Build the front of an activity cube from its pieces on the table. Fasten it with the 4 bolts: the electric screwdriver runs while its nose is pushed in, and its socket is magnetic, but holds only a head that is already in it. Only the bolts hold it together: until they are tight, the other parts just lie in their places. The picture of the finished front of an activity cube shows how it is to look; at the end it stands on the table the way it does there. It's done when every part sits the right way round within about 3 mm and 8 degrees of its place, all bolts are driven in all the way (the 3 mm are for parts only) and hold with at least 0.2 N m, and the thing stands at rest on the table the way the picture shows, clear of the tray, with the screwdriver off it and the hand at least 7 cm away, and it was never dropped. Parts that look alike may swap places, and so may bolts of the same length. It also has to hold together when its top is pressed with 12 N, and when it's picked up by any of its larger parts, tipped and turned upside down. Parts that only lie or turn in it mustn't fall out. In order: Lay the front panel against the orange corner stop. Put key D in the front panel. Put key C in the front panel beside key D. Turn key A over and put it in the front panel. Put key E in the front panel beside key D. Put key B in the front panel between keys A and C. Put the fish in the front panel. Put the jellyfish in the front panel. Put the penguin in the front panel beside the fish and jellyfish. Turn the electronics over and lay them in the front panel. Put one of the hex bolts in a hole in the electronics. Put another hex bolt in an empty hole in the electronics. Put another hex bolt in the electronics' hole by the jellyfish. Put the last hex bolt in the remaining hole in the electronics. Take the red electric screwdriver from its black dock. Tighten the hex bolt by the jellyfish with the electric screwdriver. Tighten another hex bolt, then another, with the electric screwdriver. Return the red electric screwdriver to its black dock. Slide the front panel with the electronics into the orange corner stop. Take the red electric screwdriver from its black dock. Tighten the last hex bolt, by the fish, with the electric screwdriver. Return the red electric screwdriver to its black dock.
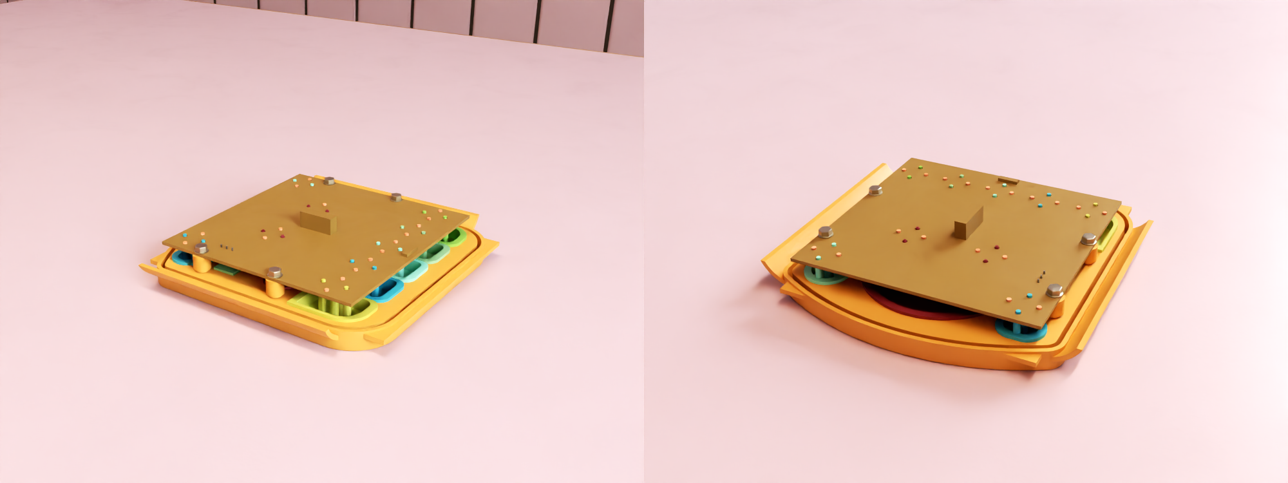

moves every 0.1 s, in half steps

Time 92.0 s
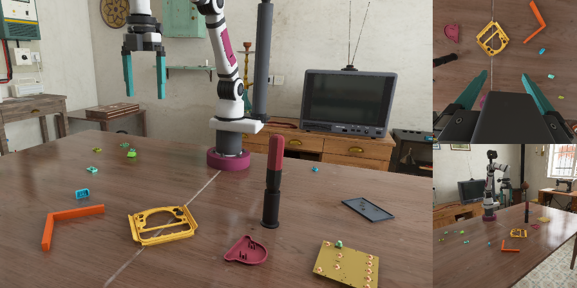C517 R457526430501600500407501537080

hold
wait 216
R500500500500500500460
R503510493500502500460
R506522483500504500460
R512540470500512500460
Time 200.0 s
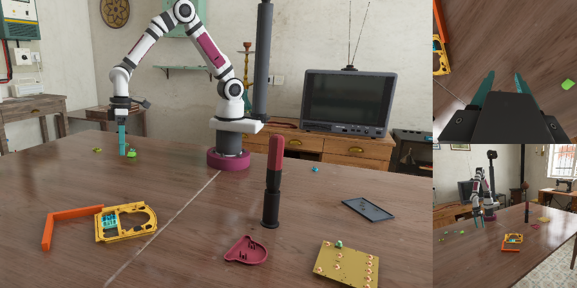C517 R423580479498599487464512593046

R483500580499454506500
R484498581501454507500
R486494582501454507500
R488492583501454507500
R488494583500454509500
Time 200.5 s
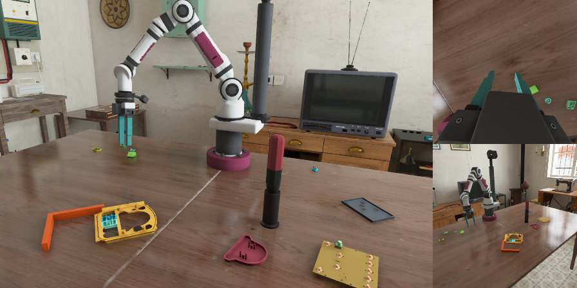C517 R420579498498599483432511573046

R490500584500456509500
R489504585500456509500
R490508588500454509500
R489514585500454509500
R488526578500454509500
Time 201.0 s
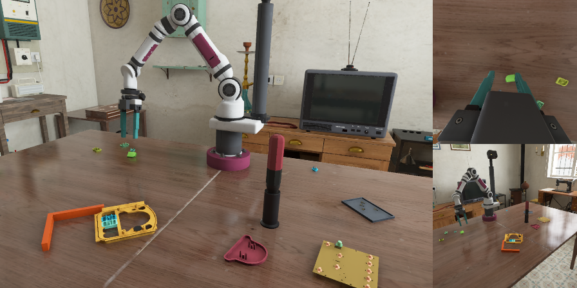C517 R418579519497598480408505539046

R490534559500462509500
R495536531502474505500
R498530508503486503500
R500518500
hold
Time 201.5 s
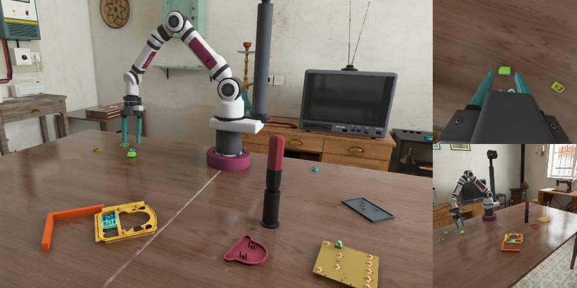C517 R416587529497598479401500515046

hold
hold
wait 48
R500502500497500501500
R500510504493500501500
R501516507486500502500
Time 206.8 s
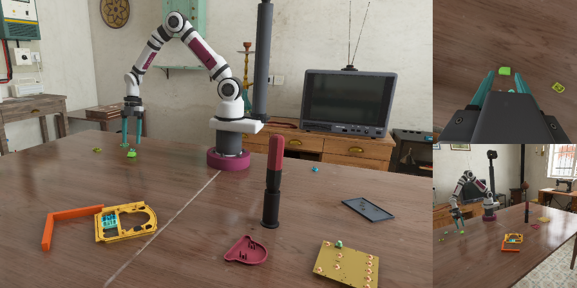C517 R416588529497597477401500515046

R501520507479500503500
R502522505472500503500
R502520505470498504500
R501518507467498505500
R499520506467500505500
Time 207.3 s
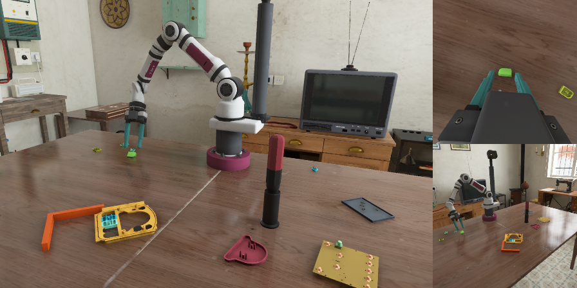C517 R417593530494588454401500514046

R498522504467500505500
R499522502471500504500
R500520496479500503500
R499520488
R498518486
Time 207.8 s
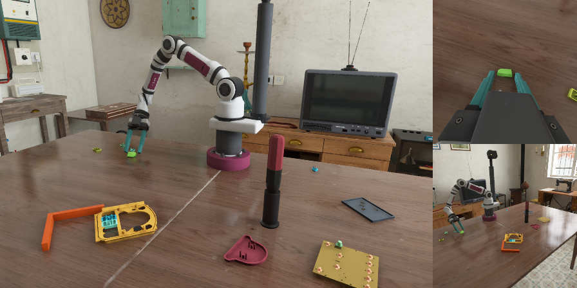C517 R416599530491576436401500514046

R499516488
R498510495
hold
hold
R500500500500500500487
hold
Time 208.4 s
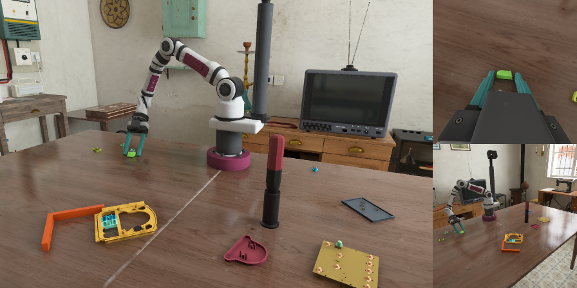C517 R416601528491576436401500514046

hold
hold
hold
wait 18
R500494500
R503478499502502496500
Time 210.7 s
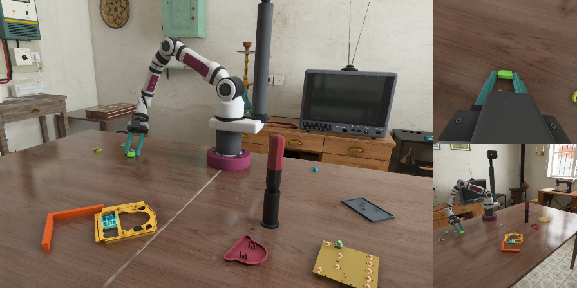C517 R416600528491576436401500514036

R505464489503508488500
R511458467505514476500
R517462444507518466500
R519474430510522460500
R518484423512526459500
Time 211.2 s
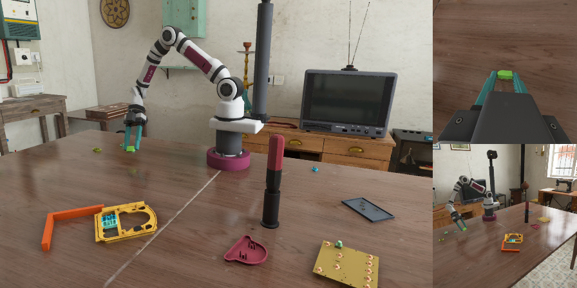C517 R419592518501581441406521528036

R518492423513526458500
R517496424515528458500
R519498425515528458500
R520500428517528459500
R518502427519528460500
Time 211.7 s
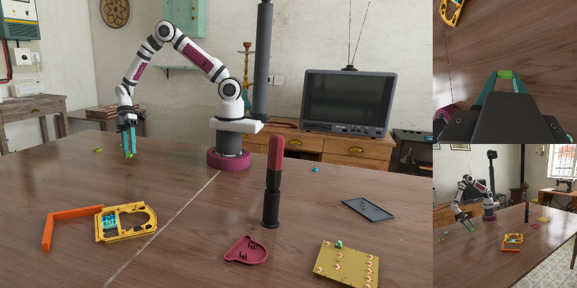C517 R423591499519585451430547554036

R519502425521530459500
R521500426524532458500
R525498423526532459500
R525498421527532460500
R526500420529532461500
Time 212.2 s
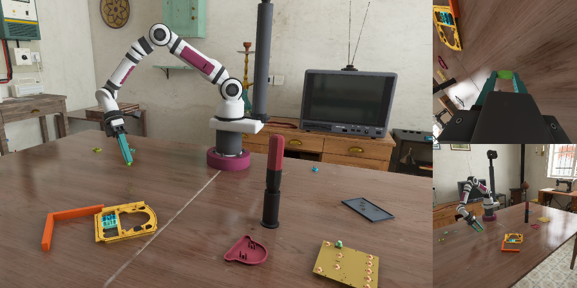C517 R429591479539584463467550580036

R524500419531532462500
R523500418533532462500
R522502415535532463500
R523506412537532464500
R524514410538530465500
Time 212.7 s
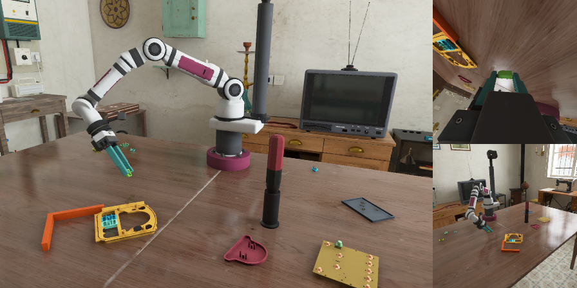C517 R434591457559577476506525597036

R524524421536528470500
R518538442528522478500
R512542466518514484500
R507534485508508493500
R502520496
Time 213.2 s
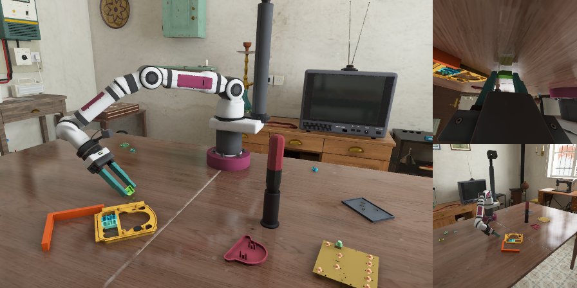C517 R438598444570570484523499597036

R493510501498502504500
R491504500500502509500
R491502500502500519500
R494502499504500524500
R496502500507500528500
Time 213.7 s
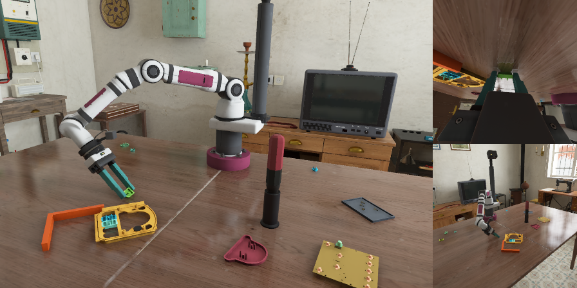C517 R437600444561578484525500597036

R496502500506500529500
R496500500506500529500
R496500500506500529500
R495502502506500529500
R497502503507500528500
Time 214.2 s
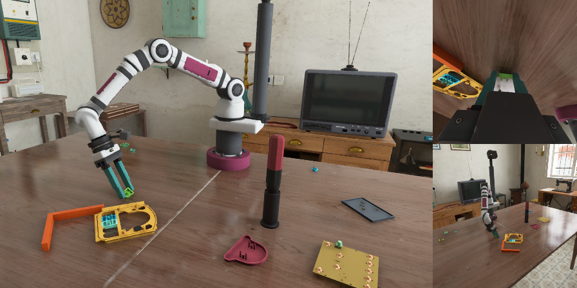C517 R436601445538592489525501597036

R497502501509500528500
R498502499509500528500
R497504501507498528500
R497504501507498528500
R499504502508500526500
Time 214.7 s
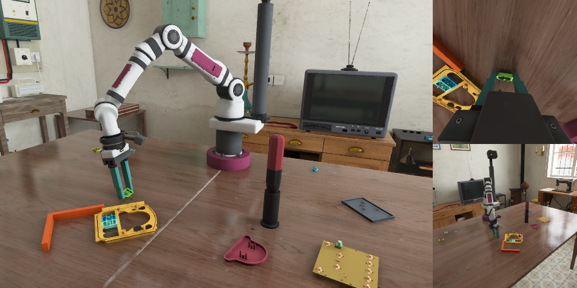C517 R435602445513599496524500597036

R502504501506500520500
R502502501504500515500
R502502501502500510500
hold
R502502501501500498510
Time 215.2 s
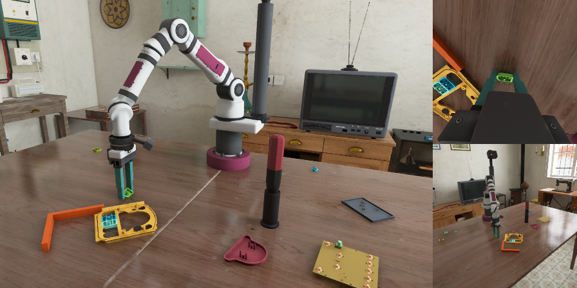C517 R435601445499600500524501597036

R502502501501500498500
hold
hold
hold
hold
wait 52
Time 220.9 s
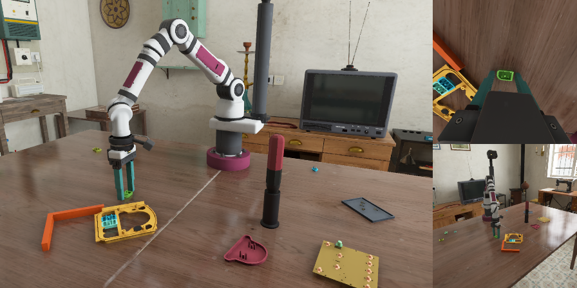C517 R435602445500600500524500597046

R500496500
R502490501
R502490501500504500500
R501492503500508500500
hold
